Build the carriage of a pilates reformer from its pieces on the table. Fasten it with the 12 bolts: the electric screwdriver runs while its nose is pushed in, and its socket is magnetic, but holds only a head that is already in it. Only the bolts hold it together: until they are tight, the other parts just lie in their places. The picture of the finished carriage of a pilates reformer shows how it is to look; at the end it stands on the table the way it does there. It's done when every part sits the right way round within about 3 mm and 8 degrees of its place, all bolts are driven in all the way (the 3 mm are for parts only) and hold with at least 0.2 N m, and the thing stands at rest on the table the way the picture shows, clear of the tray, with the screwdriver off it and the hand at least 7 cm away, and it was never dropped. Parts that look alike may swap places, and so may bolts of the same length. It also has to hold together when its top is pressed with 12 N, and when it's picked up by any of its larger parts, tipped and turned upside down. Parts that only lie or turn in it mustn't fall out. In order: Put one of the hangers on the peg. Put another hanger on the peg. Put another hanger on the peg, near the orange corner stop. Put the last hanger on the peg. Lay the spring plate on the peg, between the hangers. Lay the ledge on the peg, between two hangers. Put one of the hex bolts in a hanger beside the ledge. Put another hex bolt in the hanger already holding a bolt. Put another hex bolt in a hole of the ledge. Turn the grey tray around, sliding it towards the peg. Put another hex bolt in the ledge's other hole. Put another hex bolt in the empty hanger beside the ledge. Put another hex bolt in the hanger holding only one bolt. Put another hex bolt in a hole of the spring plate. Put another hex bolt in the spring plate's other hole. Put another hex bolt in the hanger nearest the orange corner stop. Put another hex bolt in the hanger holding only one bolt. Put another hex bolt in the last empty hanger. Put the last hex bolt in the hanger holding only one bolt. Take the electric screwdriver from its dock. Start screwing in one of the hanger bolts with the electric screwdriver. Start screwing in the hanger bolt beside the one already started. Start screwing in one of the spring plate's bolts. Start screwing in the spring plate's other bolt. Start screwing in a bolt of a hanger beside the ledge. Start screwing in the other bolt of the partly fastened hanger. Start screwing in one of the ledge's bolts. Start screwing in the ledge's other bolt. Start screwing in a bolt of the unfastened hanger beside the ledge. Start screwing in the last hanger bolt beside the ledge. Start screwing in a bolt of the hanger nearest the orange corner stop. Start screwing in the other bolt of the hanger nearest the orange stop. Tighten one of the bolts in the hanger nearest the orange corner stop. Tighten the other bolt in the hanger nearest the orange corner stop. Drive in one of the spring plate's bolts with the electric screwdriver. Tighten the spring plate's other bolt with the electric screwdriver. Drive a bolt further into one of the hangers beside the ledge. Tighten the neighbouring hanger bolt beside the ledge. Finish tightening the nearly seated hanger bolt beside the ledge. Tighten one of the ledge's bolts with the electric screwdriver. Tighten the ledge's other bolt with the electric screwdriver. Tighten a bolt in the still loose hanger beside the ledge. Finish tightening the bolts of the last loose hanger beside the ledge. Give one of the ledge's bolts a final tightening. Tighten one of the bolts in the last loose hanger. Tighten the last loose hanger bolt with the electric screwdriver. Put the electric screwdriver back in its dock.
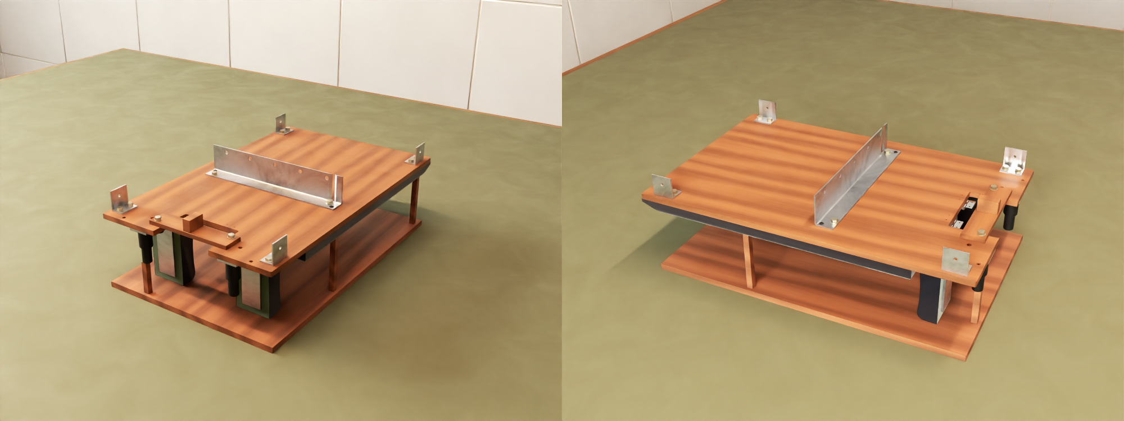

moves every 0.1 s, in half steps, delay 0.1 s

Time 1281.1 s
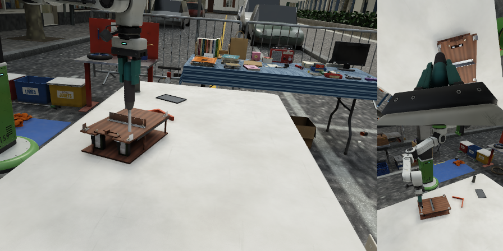C521 R458556485500600500409500542032e381492514

R497502461513500504500
R502508464517500505500
R506514477513500504500
R506516491506500503500
R502514498502500500500
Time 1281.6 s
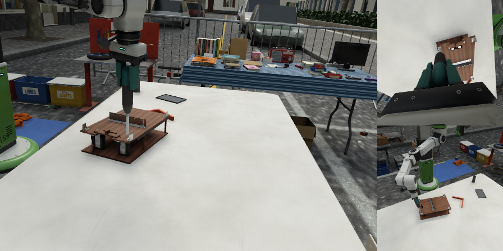C521 R458557477497599511409492542032e393492517

R500508500
R500504500
hold
R500500500
R498500500
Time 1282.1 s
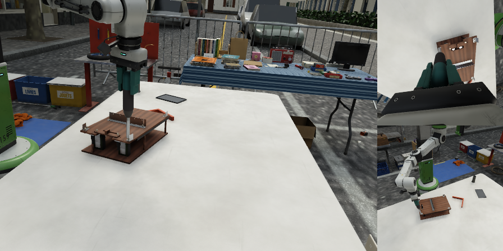C521 R459561477496599513409491541032e395493518

hold
hold
R500498500
hold
hold
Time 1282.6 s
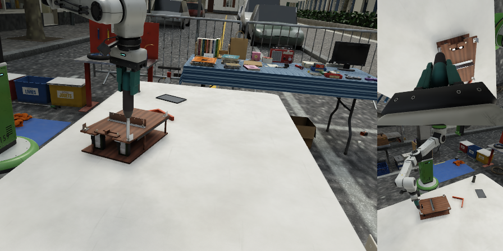C521 R459561477496599513409491542032e395493518

hold
hold
R497498504496500499500
R494498511492500499500
R491496517490500498500
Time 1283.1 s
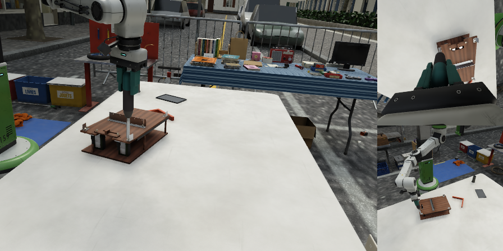C521 R459561477497599512409492542032e394493518

R493496519488500498500
R495496519489500496500
R495496519490500496500
R496498513494500497500
hold
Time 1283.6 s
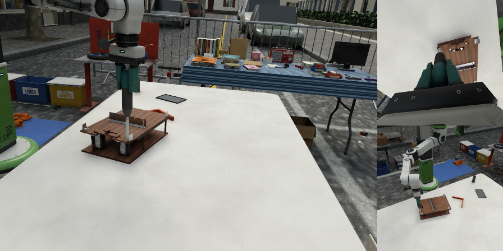C521 R457561482499600501409499542032e382494515

hold
hold
hold
hold
hold
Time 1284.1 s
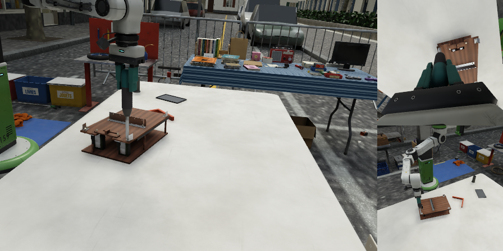C521 R457561482500600500409500542032e381494515

R500496500500482498500
R502498502500446498500
R502498502500418500500
R500498500500408500500
R500498498500444500500
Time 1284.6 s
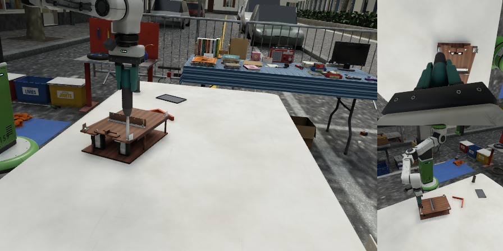C521 R457561483500600500400500508032e381494514

R499498496500516500500
R500498498498570500500
R500498500498590500500
R502498500498576500500
R502494500500540500500
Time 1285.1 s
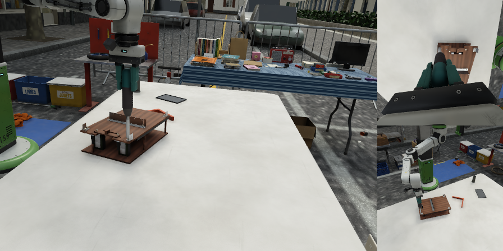C521 R457561482500600500401500517032e382494514

R500494502500528500500
R497494504500554500500
R498498502500564500500
R498500500500538500500
R498502500500492500500
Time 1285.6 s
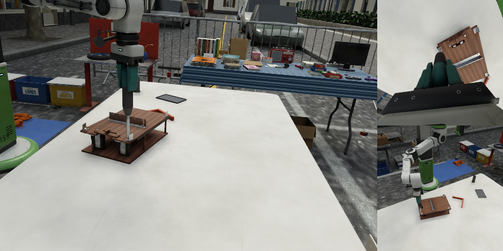C521 R457560483500600500423500563032e381494514

R500500498500446500500
R500498498500436500500
R502494498498462500500
R502492500498506500500
R500494502500554500500e500508502
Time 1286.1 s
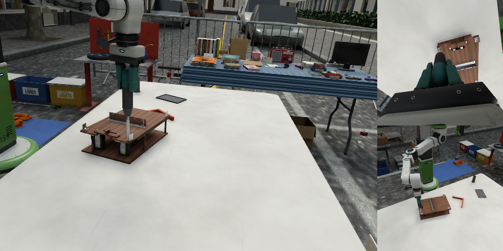C521 R457561482500600500410500543032e382494514

R500498502500564500500
R500502502500538500500
R500500500500494500500
R498500498500446500500
R498498498500434500500
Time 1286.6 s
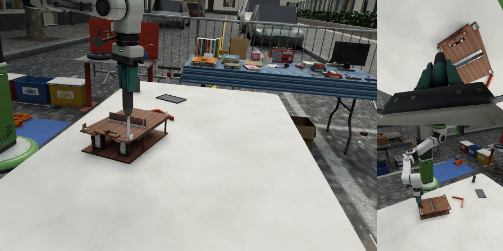C521 R457561483500600500428500570032e382495515

R500498498498462500500
hold
hold
hold
hold
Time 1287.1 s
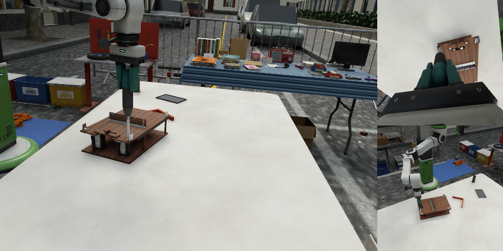C521 R457561482500600500409500542032e382494515

hold
R498500500500494500500
R498500500500462500500
R498498498498426500500
R500498498498410500500
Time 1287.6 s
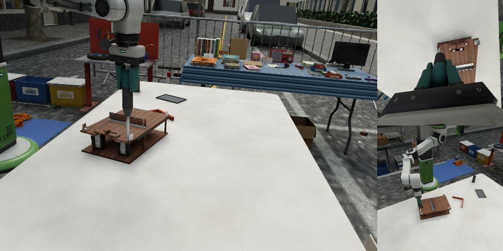C521 R457561482500600501407500537032e382494515

R500498498498422500500
R502498500498486500500
R500498502498554500500
R499500504498586500500
R497500504500586500500
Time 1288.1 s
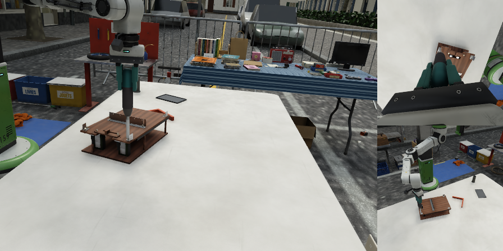C521 R457561482500600500400500494032e382494515

R496496499500554500500
R498492498500526500500
R498492498500542500500
R500494500500566500500
R500498500500550500500
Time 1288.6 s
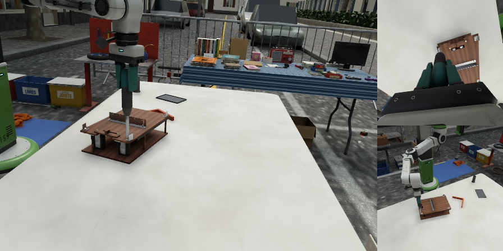C521 R457560482500600500412500548032e381494514

R502502502500512500500
R502502502500464500500
R500498502500432500500
R500496500500448500500
R500494500500488500500
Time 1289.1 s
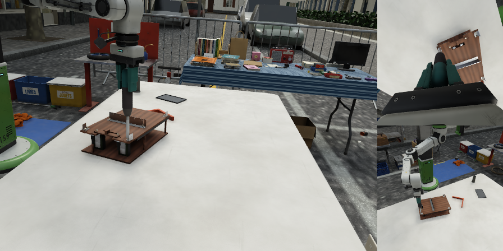C521 R457561483500600500417500556032e381494515

R498494500500536500500
R498496500500568500500
R500500502500552500500e498512502
R500502502500512500500
R500502500500464500500
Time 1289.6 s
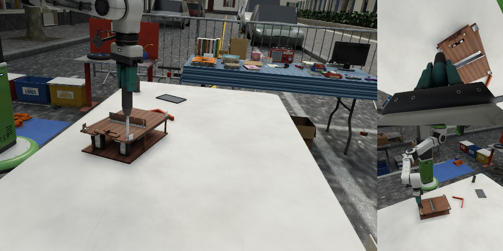C521 R457560483500600500429500570032e381495515

R500500498500432500500
R500500498498448500500
hold
hold
hold
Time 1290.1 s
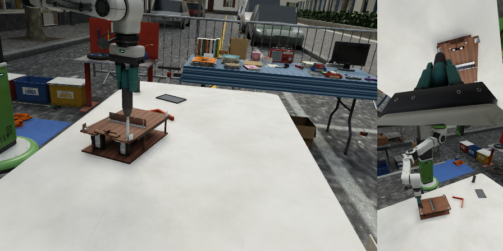C521 R457561483500600501409500542032e381495515

hold
hold
hold
R500498500
hold
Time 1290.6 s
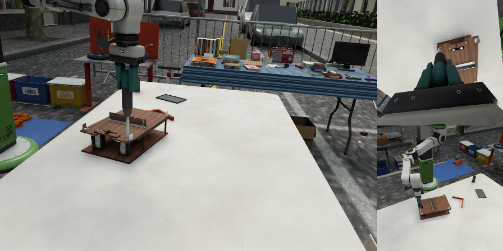C521 R457561483500600501409500542032e381495515

hold
hold
hold
hold
hold
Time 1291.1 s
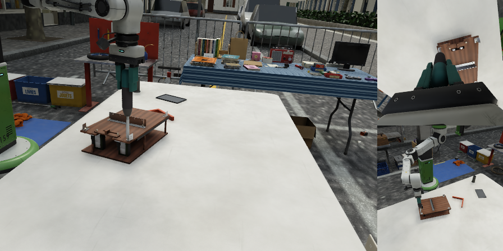C521 R457561483500600500409500542032e381495515

hold
hold
hold
hold
hold
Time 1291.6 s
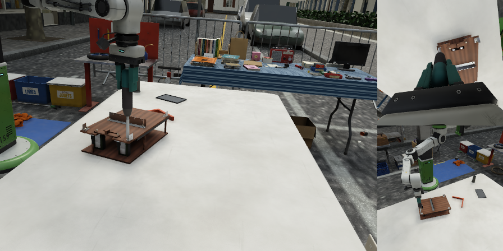C521 R457561483500600500409500542032e381495515

hold
R498498498500490500500
R499496496500456500500
R501496496498424500500
R502498498498410500500
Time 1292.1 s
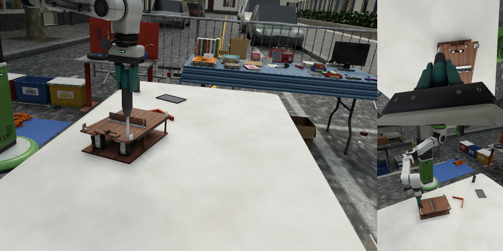C521 R457561482500600501404500529032e381495515

R500498500498426502500
R498498502498492502500
R496498501498558500500
R496498499500588500500
R496498499500584502500
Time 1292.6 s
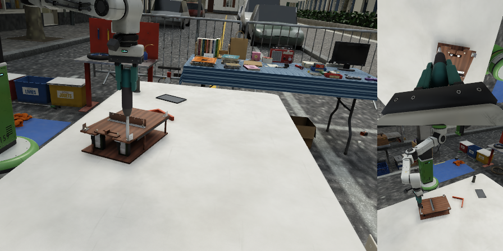C521 R457561482501600500400501503032e381494514

R498496498500552502500
R500492498498526502500
R500492498498544502500
R502496502500566500500
R502500502502548500500
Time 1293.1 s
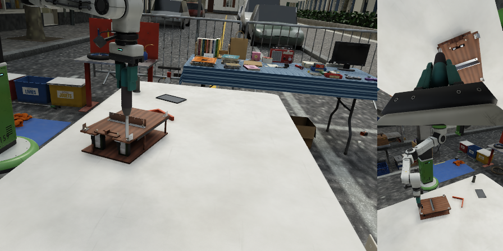C521 R457560482500600500416500554032e381494514

R500502500500508500500
R500500500500460500500
R498498500500432500500
R498496502500452500500
R498494502500492500500
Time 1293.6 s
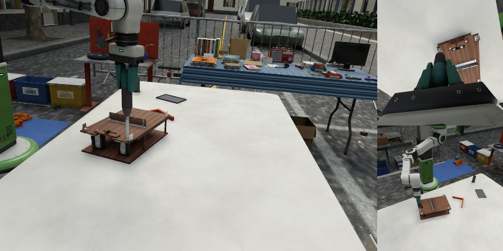C521 R457560482500600500411500545032e381494514

R500494500500540500500
R500496500500566500500
R500500500500548500500
R502500500500508500500
R502500500500460500500
